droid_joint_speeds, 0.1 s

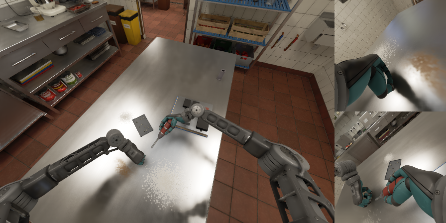R joints 57 33 -76 83 115 -54 19, 470 21 873, -71 54 -45, 70 61 -37, 27, tips 15 26 124, 25 67 125, 7 68 126, -11 43 56. L joints 28 55 -57 111 91 -72 -94, 337 164 763, 9 -11 -99, 65 76 -2, 0, tips 17 -39 106, 19 -52 108, 7 -44 66, -10 -42 58. Torso joints 328. Base. Head 1 58. Camera 228 1 1477, 52 1 -85, 1 -100 0

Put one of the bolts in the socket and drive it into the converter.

[-0.22, -0.39, -0.04, -0.61, 0.44, -0.06, -0.51, 0.87, 0.000, 0.000, 0.000, 0.000, 0.000, 0.000, 0.000, 0.000, 0.000, 0.000, 0.000, 0.000, 0.00, -0.01, 0.00, -0.01, -0.01, 0.00, 0.00, 1.00, 0.000, 0.000, 0.000, 0.000, 0.000, 0.000, 0.000, 0.000, 0.000, 0.000, 0.000, 0.000, 0.004, 0.000, 0.000, 0.00, 0.00, 0.00]
